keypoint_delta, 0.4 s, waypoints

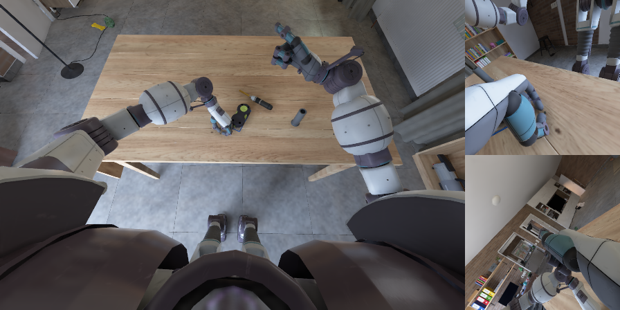R 110 342 443, -93 -6 -37, -37 -4 93, 0, tips 71 123 96, 33 57 70, 7 55 66. L -59 742 420, -6 99 -13, -88 1 48, 0, tips 24 -43 133, 27 -73 135, 8 -54 93. Base. Camera 1503, 0 93 36, 100 0 0

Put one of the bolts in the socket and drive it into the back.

R500500500t500500500i500501499m500502499 L499503499499500505507500500t500499500i500499501m500500500
